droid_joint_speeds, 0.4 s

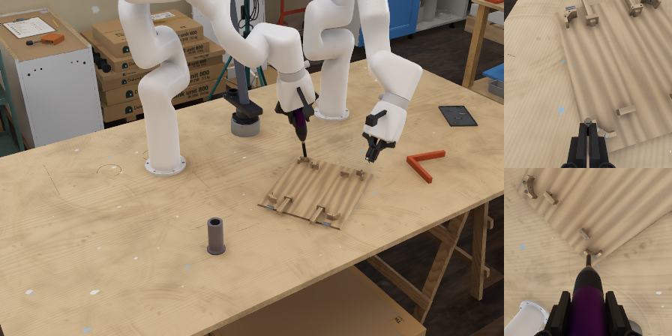R joints 30 -15 19 142 25 47 46, 294 5 186, -7 26 -96, -24 -94 -24, 35. L joints 12 2 4 144 67 32 -117, 462 153 94, 15 -55 -82, -97 -26 0, 2. Camera 1516 -924 983, -71 45 -54, 53 85 0

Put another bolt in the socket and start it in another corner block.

[0.05, -0.12, -0.31, 0.25, 0.50, -0.08, -0.63, 0.99, 0.00, 0.00, 0.00, 0.00, 0.00, 0.00, 0.00, 1.00]
